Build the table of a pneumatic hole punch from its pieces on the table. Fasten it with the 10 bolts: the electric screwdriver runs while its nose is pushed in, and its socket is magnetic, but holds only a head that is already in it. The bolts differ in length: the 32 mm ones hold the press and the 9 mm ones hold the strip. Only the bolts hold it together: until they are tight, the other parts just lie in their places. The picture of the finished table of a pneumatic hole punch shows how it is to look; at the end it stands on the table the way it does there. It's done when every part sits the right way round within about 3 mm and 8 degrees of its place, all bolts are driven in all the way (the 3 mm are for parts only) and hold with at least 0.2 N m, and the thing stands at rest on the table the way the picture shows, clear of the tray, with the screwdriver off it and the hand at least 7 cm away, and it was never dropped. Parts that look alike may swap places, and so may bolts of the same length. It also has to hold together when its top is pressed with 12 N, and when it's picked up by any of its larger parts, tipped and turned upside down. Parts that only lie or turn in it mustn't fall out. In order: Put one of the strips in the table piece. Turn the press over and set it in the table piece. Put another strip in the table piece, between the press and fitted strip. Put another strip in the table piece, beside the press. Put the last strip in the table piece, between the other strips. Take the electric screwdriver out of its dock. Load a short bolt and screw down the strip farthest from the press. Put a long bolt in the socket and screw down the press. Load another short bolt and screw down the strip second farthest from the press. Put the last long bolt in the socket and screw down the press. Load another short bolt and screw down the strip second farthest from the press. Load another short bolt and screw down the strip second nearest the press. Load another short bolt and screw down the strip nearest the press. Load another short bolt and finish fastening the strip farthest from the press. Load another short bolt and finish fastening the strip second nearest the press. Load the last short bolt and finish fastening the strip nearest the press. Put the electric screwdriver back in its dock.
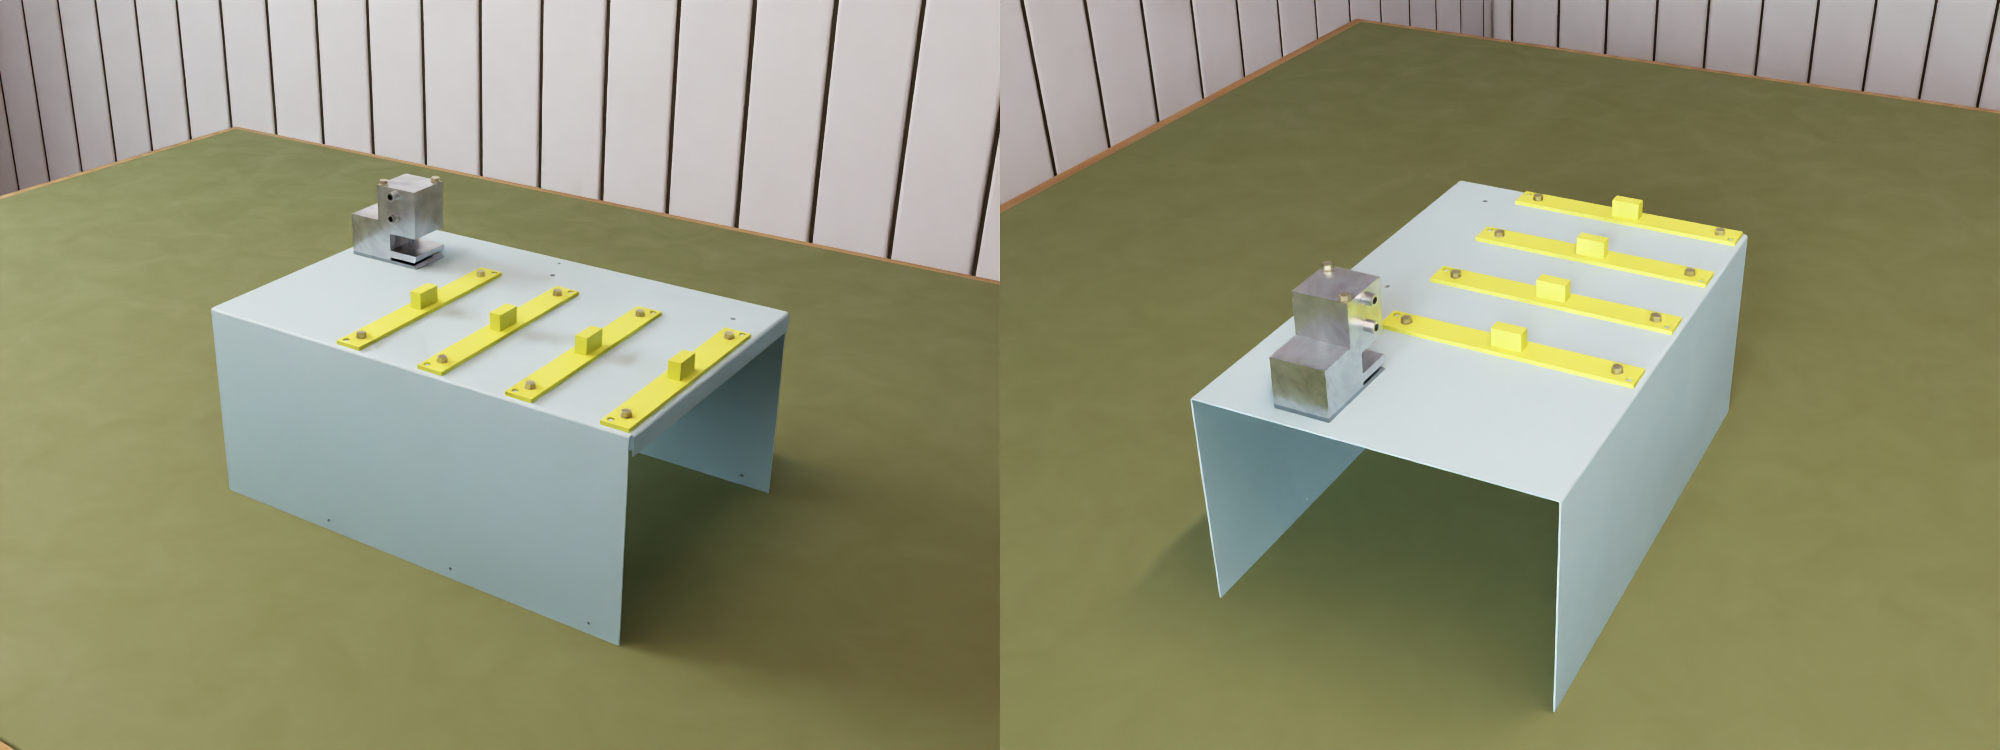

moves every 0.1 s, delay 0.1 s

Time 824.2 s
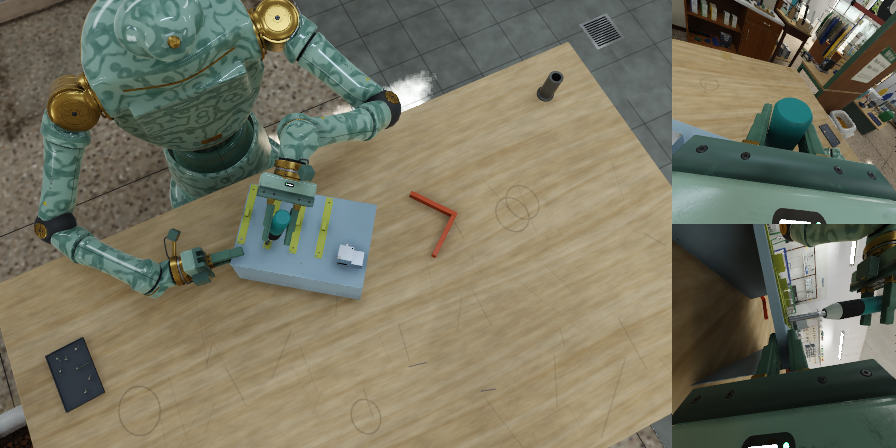C572 R444809337596499529499400500012e329817356 L468764330480530407405472512033e525788419

hold
hold
L500500500
hold
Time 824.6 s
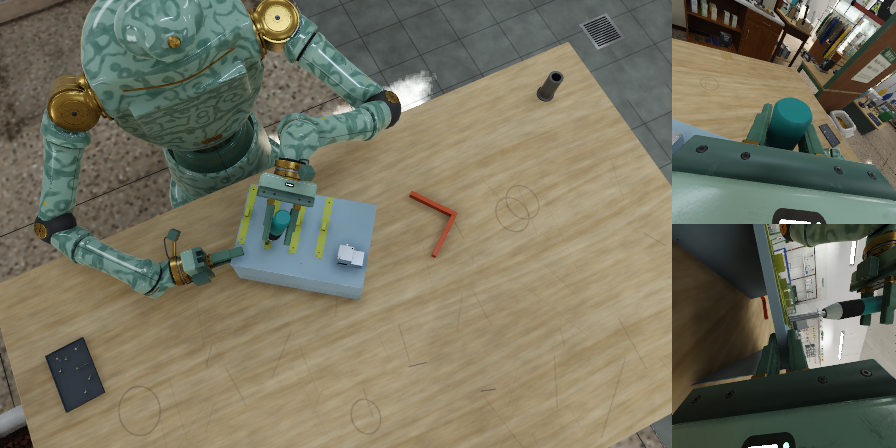C572 R444809337596499529499400500012e329817356 L468764330480531407405472512033e525788419

hold
hold
hold
hold
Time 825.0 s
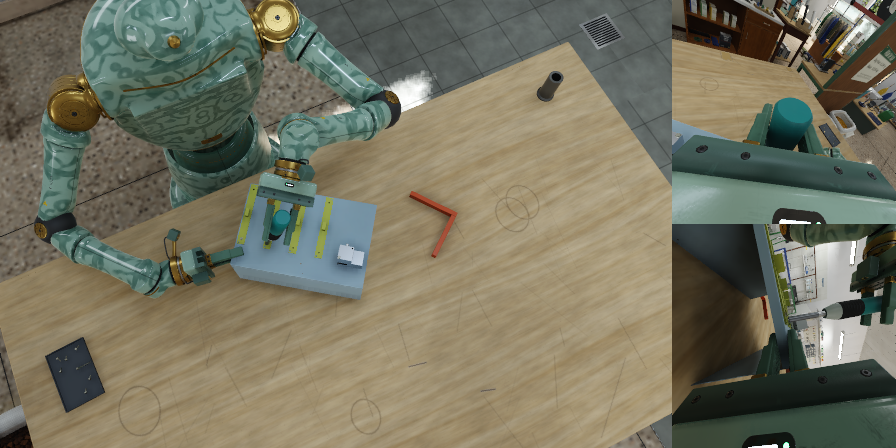C572 R444809337596499529499400500012e329817356 L468764330479530407405472512033e525788419

hold
hold
hold
hold
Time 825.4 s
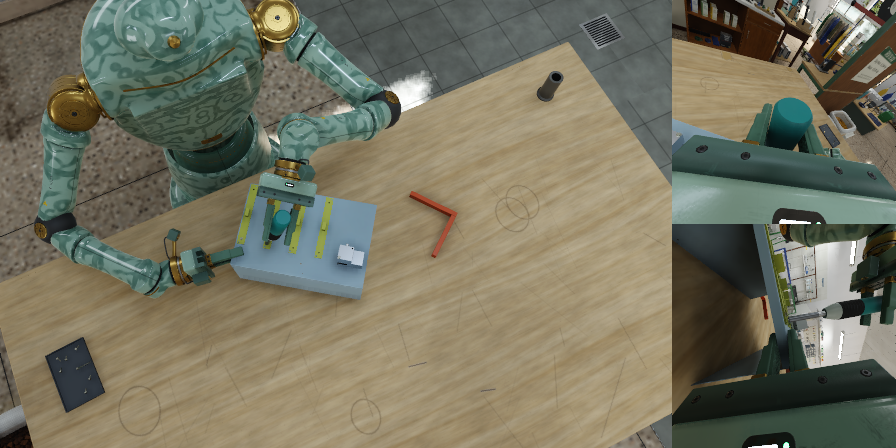C572 R444809337596499529499400500012e329817356 L468764330480531407405472512033e525788419

hold
hold
hold
hold
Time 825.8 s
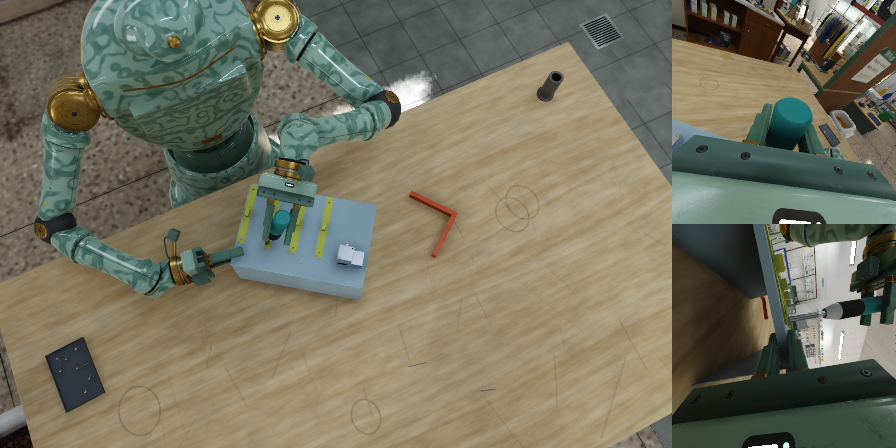C572 R444809337596499529499400500012e329817356 L468764330479530407405472512033e525789419

hold
hold
hold
hold
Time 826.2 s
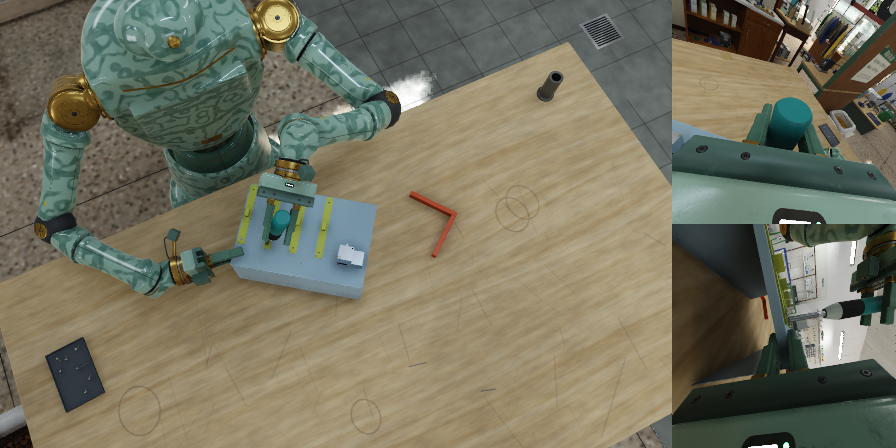C572 R444809337596499529499400500012e329817356 L468764330479530407405472512033e525789419

hold
hold
hold
hold
L500499500500500501500
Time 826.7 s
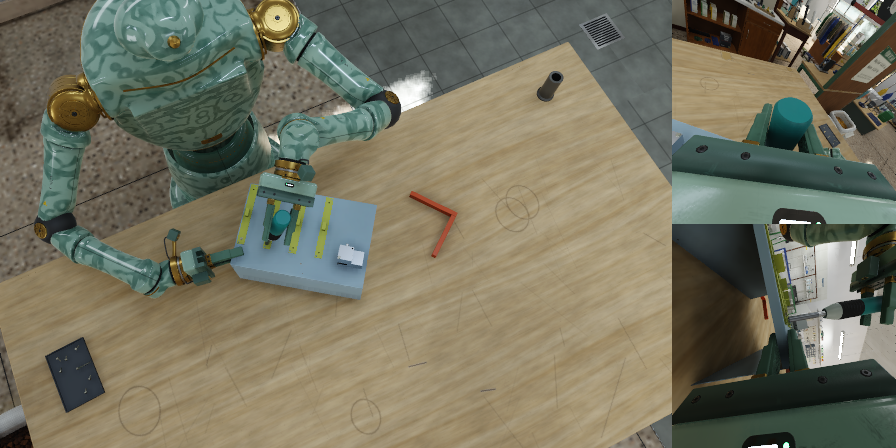C572 R444809337596499529499400500012e329817356 L468764330479530407405472512033e525788419

L503500500500500502500
L505500500500500503500
L506500500501499504500
L506500499501499504500
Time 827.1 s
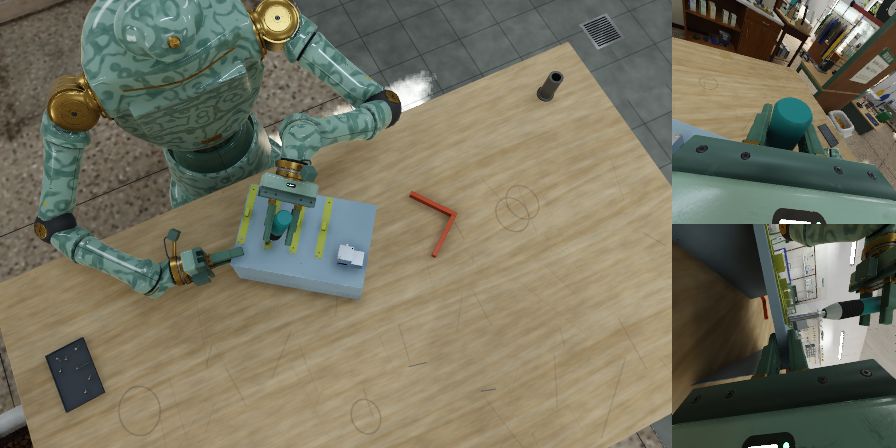C572 R444809337596499529499400500012e329817356 L469765330479530407406470512033e526789420

L507500499501499505500
L508501499501500505500
L508501499500500504500
L510502499501499505500
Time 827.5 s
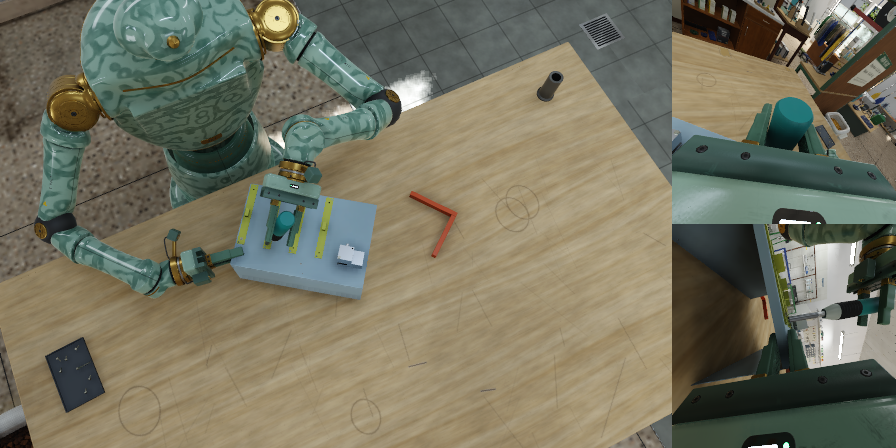C572 R444809337596499529499400501012e329817356 L470765329477530407407466512034e526790421

L511503498501499505500
L512503498501500504500
hold
L511503498
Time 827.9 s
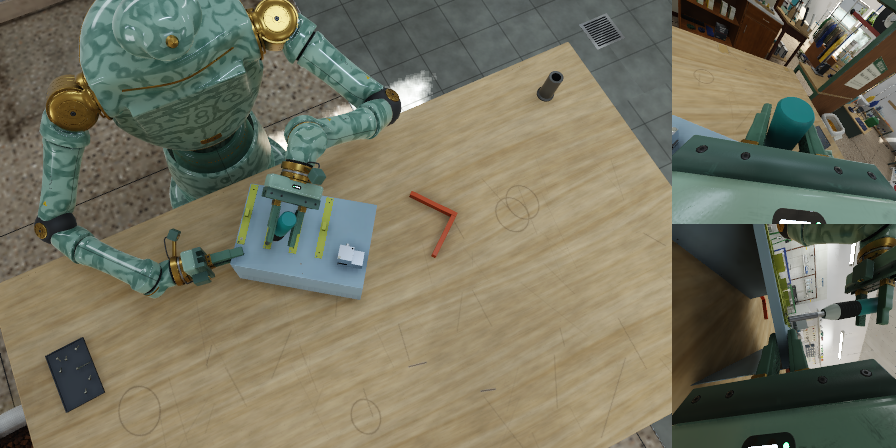C572 R444809337596499529499400501012e329817356 L470765329476529407408462511035e526791422

L511503498501499502500
L511503497
hold
hold
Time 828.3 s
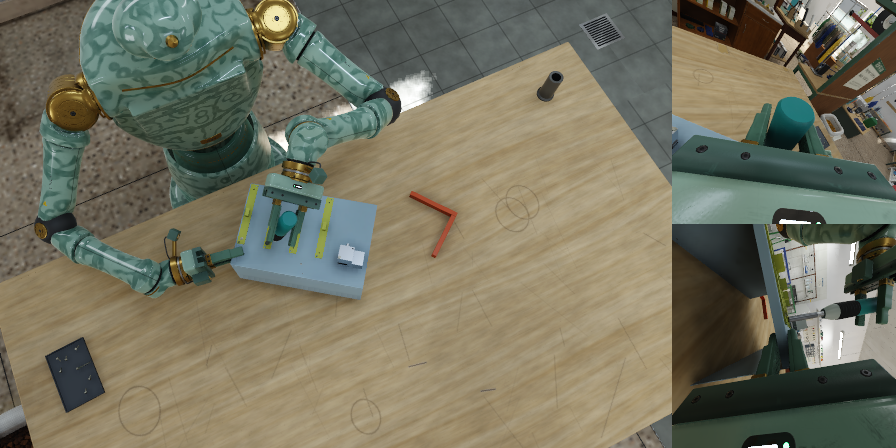C572 R444809337596499528499400501012e329817356 L470765330476529407409461512035e526791422

L511504497
hold
hold
hold
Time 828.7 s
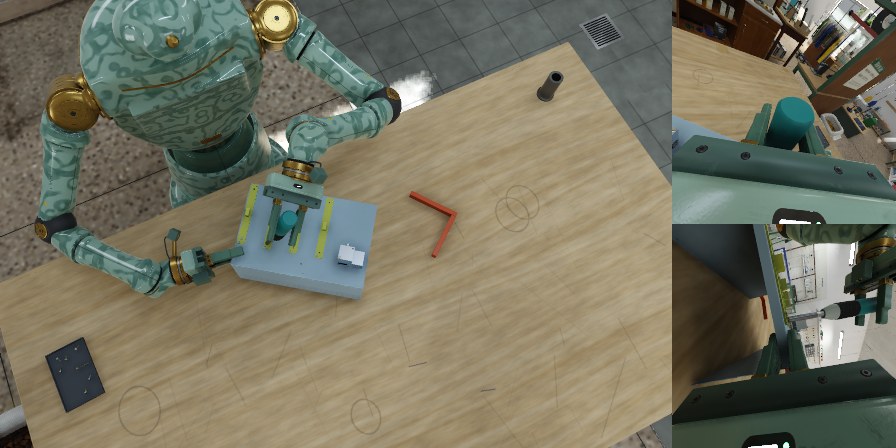C572 R445809337596499528499400501012e329817356 L471765330476529407409461511035e527791422

hold
hold
hold
hold
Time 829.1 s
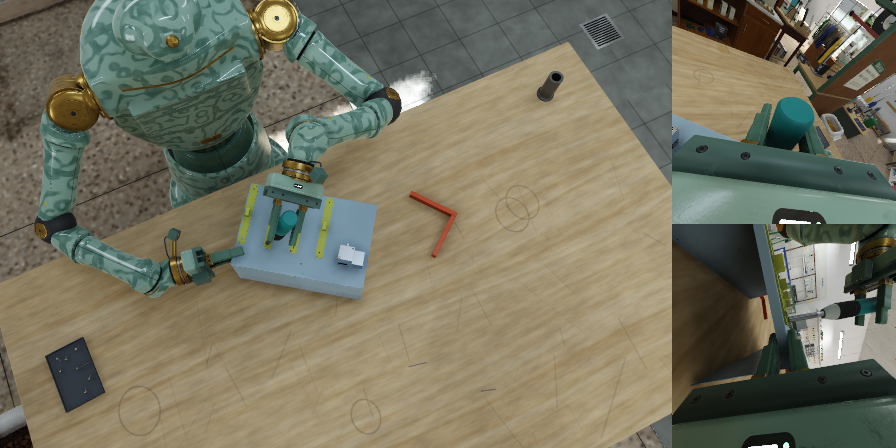C572 R445809337596499528499400501012e329817356 L471765330476529407408461511034e527791422

hold
hold
hold
hold
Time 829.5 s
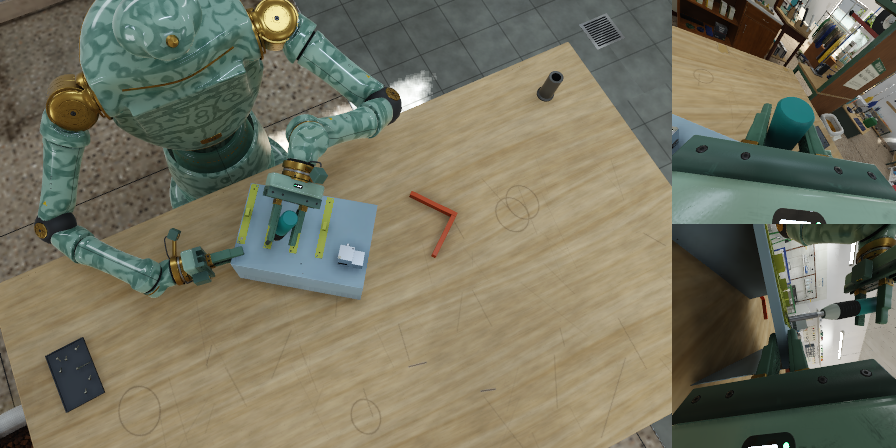C572 R445809337596499528499400501012e329817356 L471765330476529407408461512035e527791422

L512504496501499503500
L514505496501500504500
L515506496501500504500
L514507495
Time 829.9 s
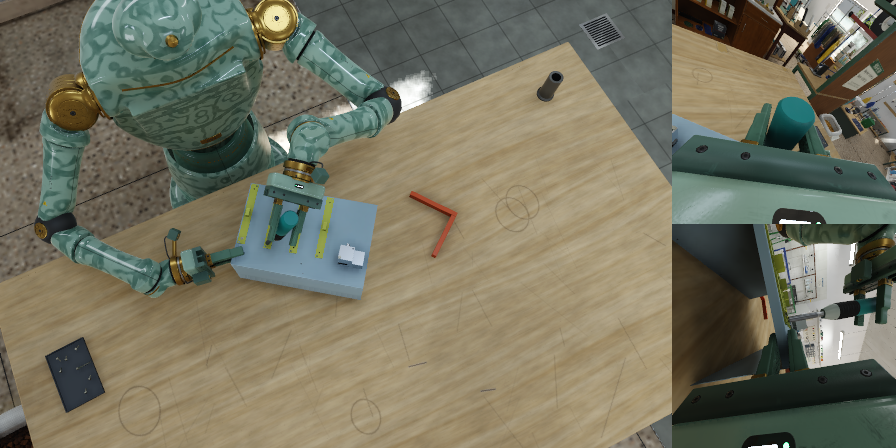C572 R445809337596499528499400501012e329817356 L471765330475528408410459512035e527791423

hold
L513506495
hold
hold
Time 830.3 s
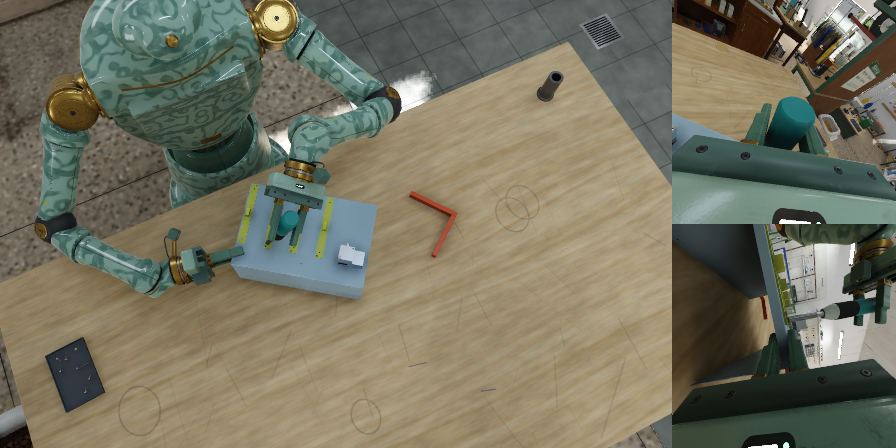C572 R445809337596499528499400501012e329817356 L471765330475528407410459512035e527792423

hold
hold
hold
L513506495
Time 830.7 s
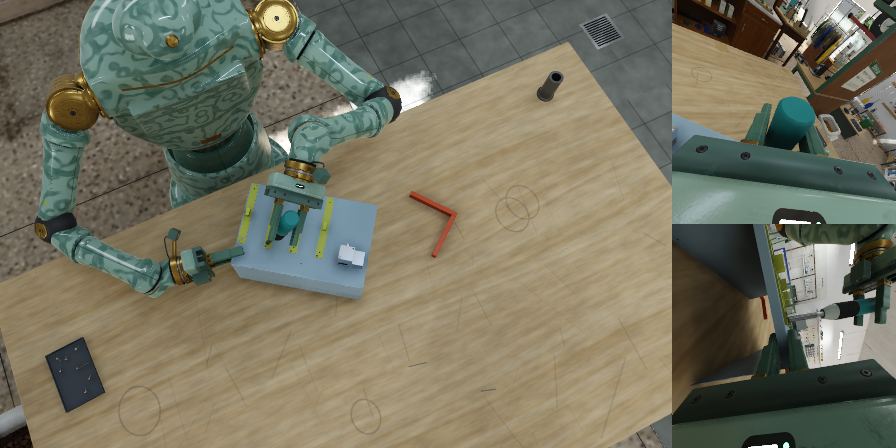C572 R445809338596499528499400501012e329817356 L471765330475528407410459512035e527792423

hold
hold
hold
hold
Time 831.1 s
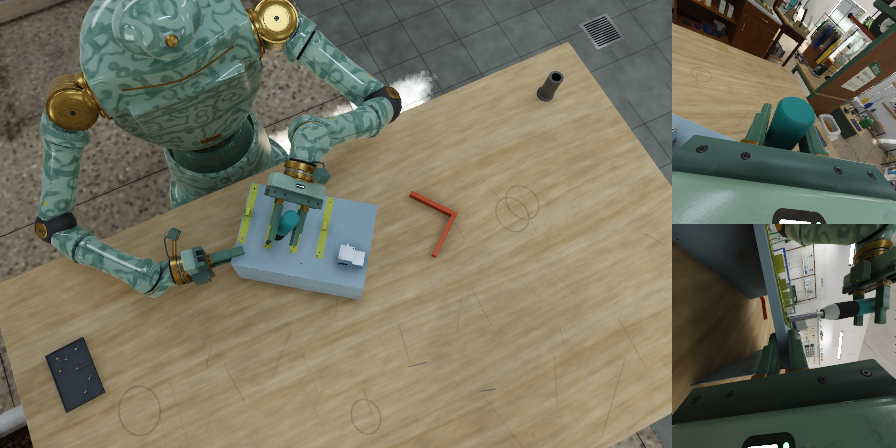C572 R445809338596499528499400501012e329817356 L471765330475528407410458512035e527792423

hold
hold
hold
hold
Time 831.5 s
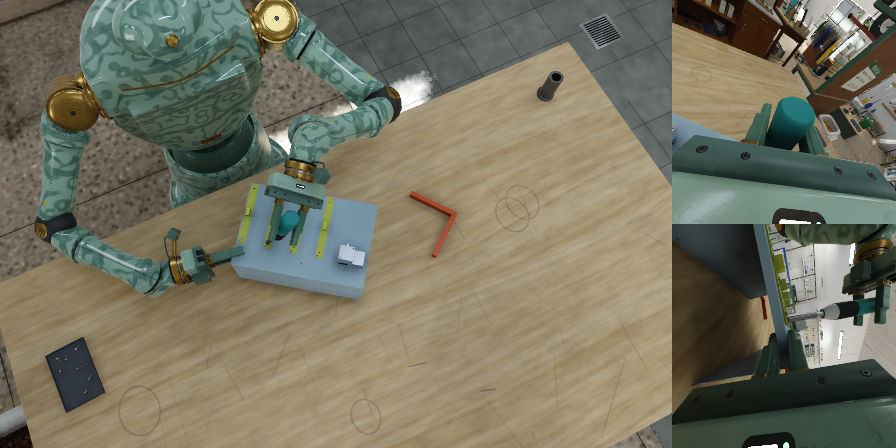C572 R445809338596499528499400501012e329817356 L471765330475528407410458511035e527792423

hold
hold
L513506495502499502500
hold
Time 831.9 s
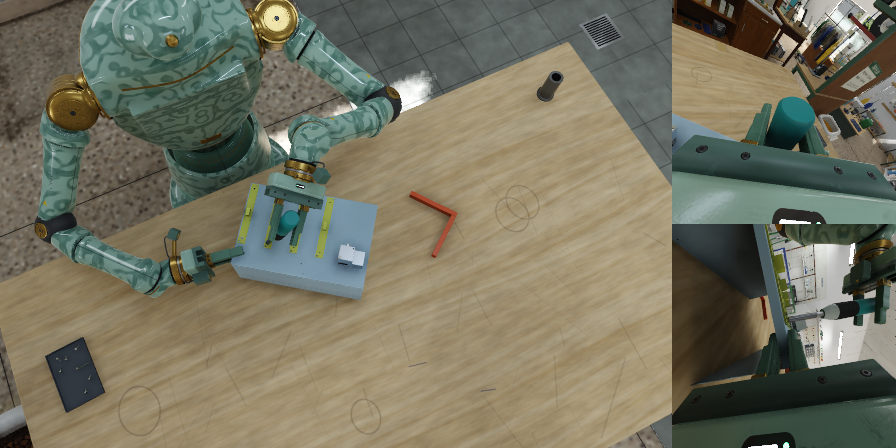C572 R445809338596499528499400501012e329817356 L471765330475528407410458512035e527792423

hold
hold
hold
L513507495
